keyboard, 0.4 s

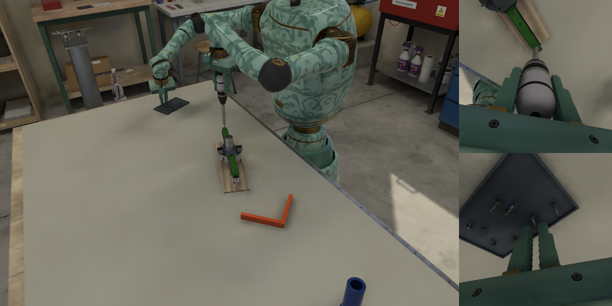R -350 751 1530, -10 96 26, -93 0 -36, 9. L -54 537 1174, 0 100 0, -77 -1 64, 36. Base. Camera 779, -3 57 82, 100 5 0

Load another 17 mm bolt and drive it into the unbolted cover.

L> d1 f6 x35
